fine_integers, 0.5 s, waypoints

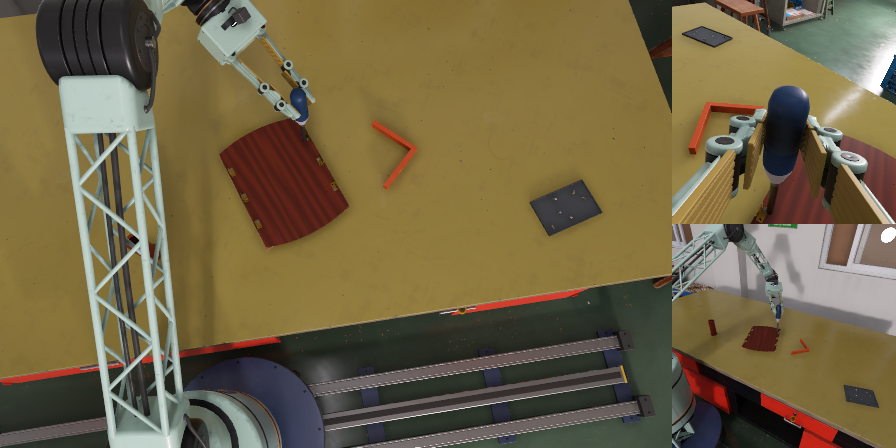R 717 -299 199, -67 -58 -47, -65 76 0, 35. Base. Camera 107 -308 1235, 30 -3 -95, -14 -99 -1
71724,-29872,19884,7304,-19625,4388,3527,0,0,0

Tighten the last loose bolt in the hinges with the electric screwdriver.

71663,-30424,20420,7303,-19614,4399,2605,4,11,1
